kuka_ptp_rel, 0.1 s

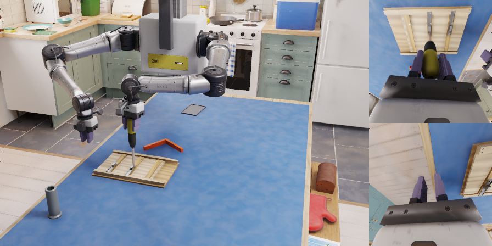R joints 81 48 -109 105 -103 67 -120, 480 -250 80, 0 0 -100, 0 100 0, 20. L joints 80 16 -85 85 78 -90 57, 559 9 211, 5 -2 -100, -20 -98 1, 32. Torso joints 501. Base. Camera 1887 645 877, -87 -27 -41, -30 95 0

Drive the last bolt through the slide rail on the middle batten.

L: GRIP(0.0)
